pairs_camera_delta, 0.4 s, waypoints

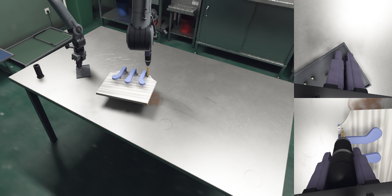R 5 -264 1225, -2 73 68, -14 67 -73, 36. L -491 -235 1547, -22 64 74, 47 -59 65, 7. Base. Camera 900, 1 -74 -68

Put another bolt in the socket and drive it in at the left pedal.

R: position x=+0 y=+0 z=+1 rotation rx=+0.1 ry=+0.0 rz=+0.0 grip=-36 | L: position x=+0 y=+1 z=+1 rotation rx=+0.1 ry=+0.0 rz=+0.0 grip=+1 | base forward=+0 left=+0 turn_left=+0.0
